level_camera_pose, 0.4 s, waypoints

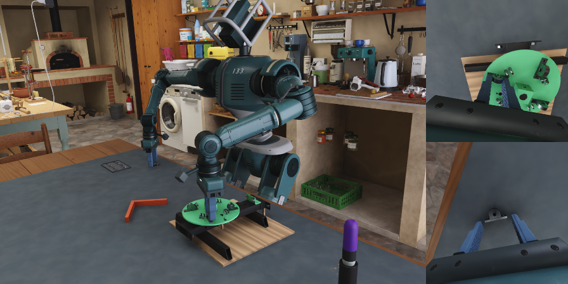R -321 566 1662, 1 100 0, -15 1 -99, 59. L -29 479 929, -1 100 0, -29 0 96, 21. Base. Camera 584, -1 28 96, 100 5 0
R420641666501600500485501401059 L493620482499600500471500596021 B500500500

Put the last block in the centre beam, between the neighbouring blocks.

R420642666501600501485501401019 L493620482499600500471500596000
